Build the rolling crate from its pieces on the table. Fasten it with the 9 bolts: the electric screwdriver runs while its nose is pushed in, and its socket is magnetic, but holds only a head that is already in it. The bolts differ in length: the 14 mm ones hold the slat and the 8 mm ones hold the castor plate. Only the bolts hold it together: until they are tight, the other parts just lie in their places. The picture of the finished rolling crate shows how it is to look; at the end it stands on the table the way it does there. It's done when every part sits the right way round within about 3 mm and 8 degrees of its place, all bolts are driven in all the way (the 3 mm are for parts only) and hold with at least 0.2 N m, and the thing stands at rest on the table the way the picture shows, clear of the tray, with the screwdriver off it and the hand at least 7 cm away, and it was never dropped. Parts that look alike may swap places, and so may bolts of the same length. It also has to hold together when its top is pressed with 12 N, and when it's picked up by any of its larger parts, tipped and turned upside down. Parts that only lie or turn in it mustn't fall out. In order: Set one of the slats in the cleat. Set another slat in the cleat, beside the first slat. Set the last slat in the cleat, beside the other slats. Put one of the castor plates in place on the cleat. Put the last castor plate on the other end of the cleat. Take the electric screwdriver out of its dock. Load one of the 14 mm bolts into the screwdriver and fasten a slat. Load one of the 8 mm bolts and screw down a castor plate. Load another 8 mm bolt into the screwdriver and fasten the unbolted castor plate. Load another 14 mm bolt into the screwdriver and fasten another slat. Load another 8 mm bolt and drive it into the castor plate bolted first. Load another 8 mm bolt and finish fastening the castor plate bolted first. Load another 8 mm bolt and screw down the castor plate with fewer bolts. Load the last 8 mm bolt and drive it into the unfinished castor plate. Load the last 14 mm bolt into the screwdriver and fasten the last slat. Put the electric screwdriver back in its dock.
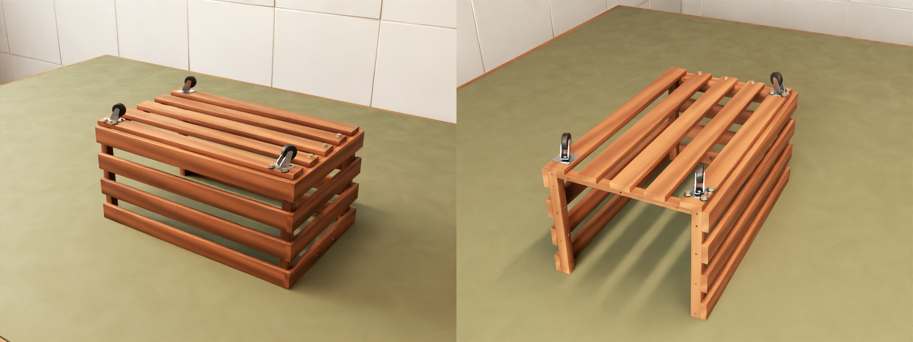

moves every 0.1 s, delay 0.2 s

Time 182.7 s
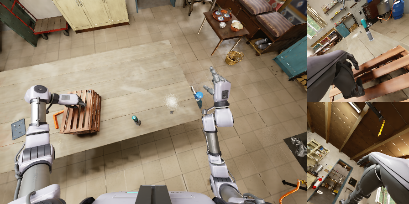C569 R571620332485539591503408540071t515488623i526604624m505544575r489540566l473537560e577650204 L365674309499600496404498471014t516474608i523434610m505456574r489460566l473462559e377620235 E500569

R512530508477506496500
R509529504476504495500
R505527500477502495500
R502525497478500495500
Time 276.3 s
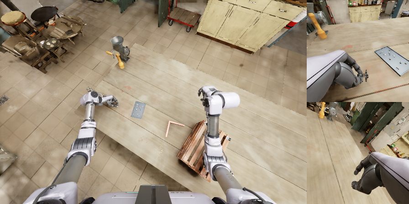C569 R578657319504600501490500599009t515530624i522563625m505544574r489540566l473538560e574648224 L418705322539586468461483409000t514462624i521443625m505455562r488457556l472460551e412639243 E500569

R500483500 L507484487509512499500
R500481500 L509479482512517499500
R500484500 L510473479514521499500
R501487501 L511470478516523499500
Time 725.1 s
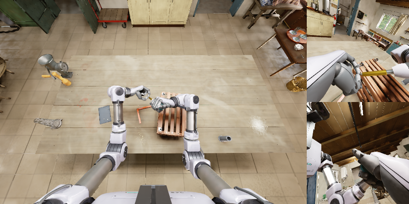C569 R500625279434509426444428541000t569594580i521532568m505529561r490528558l473539571e552650226 L493660318572557460458491410000t516461608i521449609m505457568r488459560l473462555e454646236 E500569

L500498500
R500500500501500500500 L501498500
L502498500
L502498499
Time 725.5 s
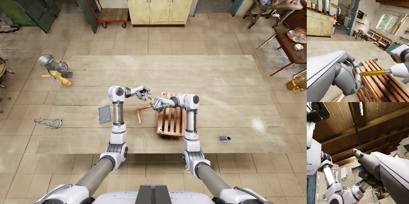C569 R500625279434509426444428541000t569594580i521532568m505529561r490528558l473539571e552650226 L493660318572557460457491410000t516461608i521449609m505457568r488459560l473462555e454646236 E500569

R499499501500500501500 L501498499500499499500
R498499502499503503500 L501499499502496497500
R497498502497506506500 L500499498503494494500
R498498502496507507500 L500499497504492493500
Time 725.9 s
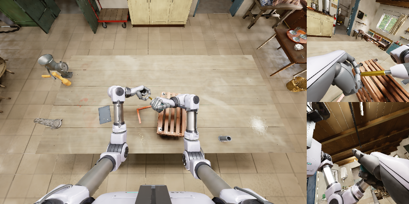C569 R500625279433510426444428541000t569594580i521532568m505529561r490528558l473539571e553650226 L494659318572557461458491410000t516460608i521448609m505457568r488459560l473462555e455646235 E500569

R498498503496508507500 L500499498504492493500
R498497503497508507500 L501499499504492493500
R497497503497507508500 L500501499504491493500
R497497503497507507500 L499501499504491493500
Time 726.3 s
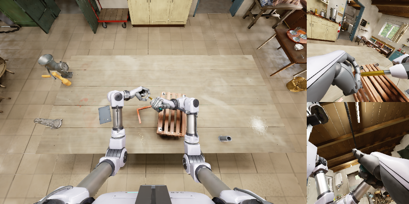C569 R499624280425500434455426551000t569594580i521532567m505529561r490528558l473539570e553651221 L494659318580552471467499406000t516460607i521448610m505457568r488459560l473462555e453649229 E500569

R498497502497508507500 L500501498503492493500
R498497502497508507500 L500501499504492494500
R498497502497508507500 L500501499504492494500
R498497502497508507500 L500501499504492493500
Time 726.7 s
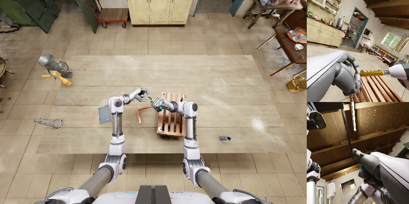C569 R498622282419488443469425559000t569594580i521532567m505529561r490528558l473539570e552652216 L494659318588545484479507402000t516460607i521448610m505457568r488459560l473462555e453651221 E500569

R499497502497508506500 L500501499504492493500
R499497503497508506500 L500501499504491493500
R499497503498506506500 L501500499503492494500
R499498501499503503500
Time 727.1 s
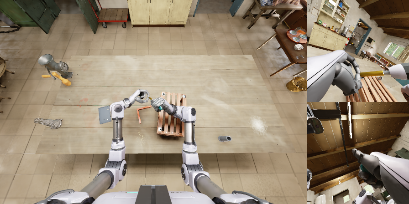C569 R497621283414477455484427566000t569594580i521532567m505529561r490528558l473539570e550652210 L494659318593537497492514401000t516460607i521448610m505457568r488459560l473462555e453652214 E500569

R499498500500501501500 L501500500
Li500503498
hold
R500500500 L499501501
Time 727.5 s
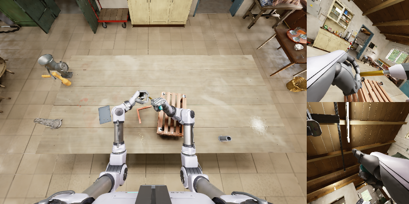C569 R496620284412472461492428569000t569594580i521532567m505529561r490528558l473539570e548652207 L494659318595532505499517402000t516460607i521448610m505457568r488459560l473462555e455652210 E500569

L499502502
L498503503
R500500500500500500500 L498503503
L497505504
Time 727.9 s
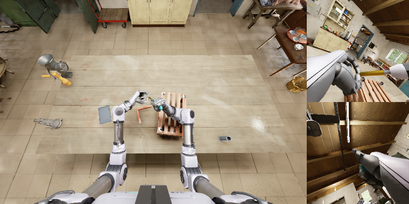C569 R496620284413472460493428569000t569594580i521532567m505529561r490528558l473539570e548652208 L494659318595532505499517402000t516460607i521448609m505457568r488459560l473462555e454652211 E500569

L497505505
L498503503
L499501501
R500499500
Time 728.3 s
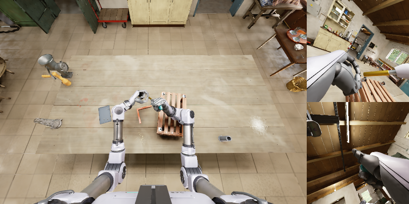C569 R496620284413471461493428569000t569594580i521532567m505529561r490528558l473539570e548652207 L493661320595532505499517402000t516460607i521448609m505457568r488459560l473462555e452652212 E500569

hold
hold
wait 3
Lt501499500
hold
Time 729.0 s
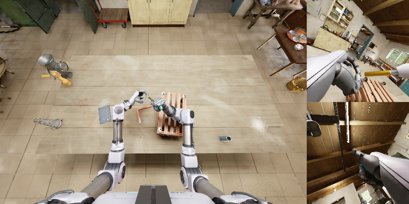C569 R496620284413471461493428569000t569594580i521532567m505529561r490528558l473539570e548652207 L493661320595532505499517402000t516460607i521448609m505457568r488459560l473462555e452652212 E500569

hold
Lt500498499i500502499
hold
hold
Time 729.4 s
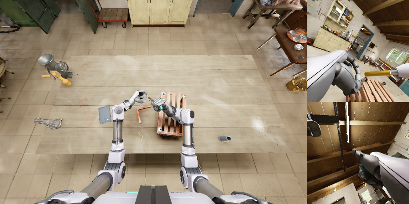C569 R496620284413471461493428569000t569594580i521532567m505529561r490528558l473539570e548652207 L493661320595532505499517402000t517460608i521450608m505457568r488459560l473462555e452652212 E500569

hold
Lt500499500
hold
hold
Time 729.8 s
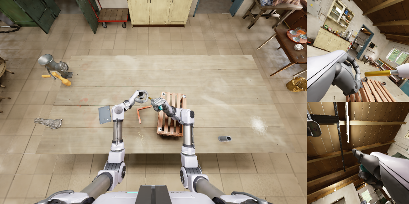C569 R496620284413471461493428569000t569594580i521532567m505529561r490528558l473539570e548652207 L493661320595532505499517402000t516460607i521450608m505457568r488459560l473462555e452652212 E500569

hold
L502497498499499500500
L503494496497499499500
L503494496497499499500
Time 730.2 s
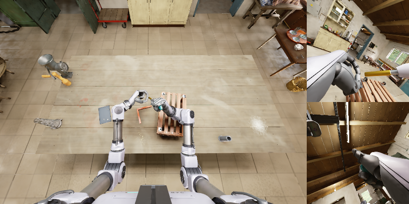C569 R496620284413471461493428569000t569594580i521532567m505529561r490528558l473539570e548652207 L493661320595532505499517401000t516460608i521450608m505457568r488459560l473461555e452652212 E500569

L501496498
hold
L501499499
L501499499
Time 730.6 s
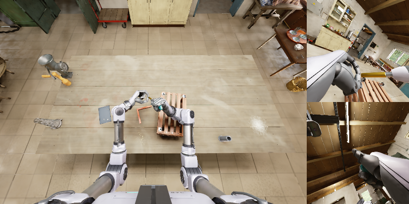C569 R496620284413471461493428569000t569594580i521532567m505529561r490528558l473539570e548652207 L494659319595532505501514401000t516460608i521450608m505457568r488459560l473462555e455652211 E500569

R500500500501500499500 L501498499
R500500500502497497500 L500498500498503502500
R500501499503494495500 L500499500497506505500
R501502499504493494500 L500499501497508506500
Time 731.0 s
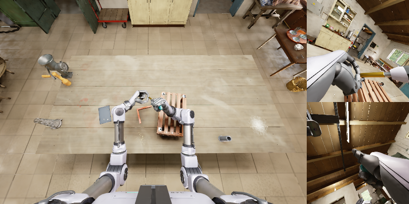C569 R496620284413472460492428569000t569594580i521532567m505529561r490528558l473539570e548652207 L494659318595532505500514401000t516460608i521450608m505457568r488459560l473462555e455652210 E500569

R501503497505492493500 L501500501496508507500
R501503497505491493500 L501500501496508507500
R502502498505491494500 L501499501496508507500
R502502498504492494500 L500499501496508506500
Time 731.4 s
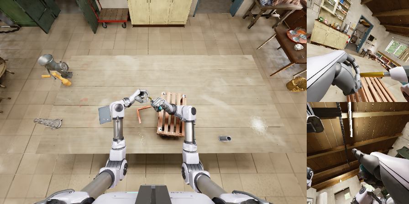C569 R497621282415482450478426563000t569594580i521532567m505529561r490528558l473539570e550652212 L494659318591540492488508401000t516460608i521450609m505457568r488459560l473462555e454651216 E500569

R502502498504492493500 L501499501496509506500
R501502498505491493500 L501499501497508507500
R502502498505491493500 L500499502497508507500
R502502498505492494500 L501498501496508507500
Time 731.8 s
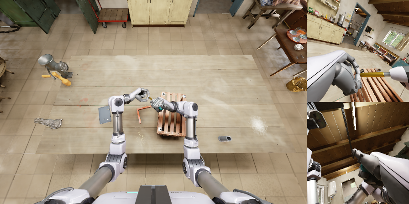C569 R498623281421493439464426556000t569594580i521532567m505529561r490528558l473539570e552652217 L494659318585548479476500403000t516460608i521450608m505457568r488459560l473462555e454650223 E500569

R502502498505492494500 L501499501496508507500
R502502499505491493500 L501499501496508506500
R503502499504491493500 L500499501496508506500
R502501500503494496500 L500499501498506505500
